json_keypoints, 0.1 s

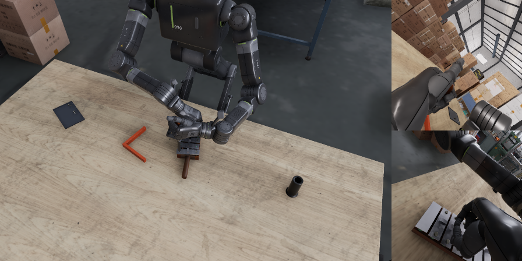R 375 159 56, 0 0 -100, -28 96 0, 0, tips 17 39 106, 20 50 107, 6 44 65, -10 43 57, -22 41 52. L 491 107 223, -25 -95 18, -97 23 -10, 0, tips 69 -94 79, 22 -33 69, 5 -29 61, -12 -28 58, -29 -50 72. Base. Camera 1167 517 1083, -58 -25 -77, -40 91 1
{"right": {"points": [374.6, 158.6, 175.9, 377.4, 149.2, 55.9, 371.8, 168.4, 55.9], "thumb": [17.4, 39.2, 105.5], "index": [19.8, 50.3, 107.3], "middle": [6.3, 44.4, 64.7], "ring": [-10.5, 42.5, 57.2], "little": [-21.7, 41.2, 52.4]}, "left": {"points": [520.6, 221.7, 201.7, 481.3, 109.6, 221.8, 500.7, 105.0, 223.8], "thumb": [68.7, -93.7, 79.0], "index": [21.7, -32.6, 69.3], "middle": [4.9, -29.3, 60.6], "ring": [-11.7, -27.8, 58.1], "little": [-29.4, -49.7, 72.3]}, "base": [0.0, 0.0, 0.000]}

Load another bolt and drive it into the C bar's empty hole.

{"right": {"points": [374.5, 158.5, 176.0, 377.4, 149.2, 55.9, 371.7, 168.4, 56.0], "thumb": [18.2, 42.1, 103.8], "index": [20.5, 47.3, 104.9], "middle": [6.3, 44.5, 64.8], "ring": [-10.2, 42.3, 57.3], "little": [-21.1, 40.4, 53.2]}, "left": {"points": [520.8, 222.3, 202.7, 481.4, 110.2, 222.5, 500.8, 105.6, 224.5], "thumb": [64.4, -95.9, 79.6], "index": [22.2, -35.0, 64.0], "middle": [5.1, -32.7, 58.2], "ring": [-11.7, -30.5, 54.5], "little": [-29.4, -49.8, 71.7]}, "base": [-0.1, 0.2, 0.000]}
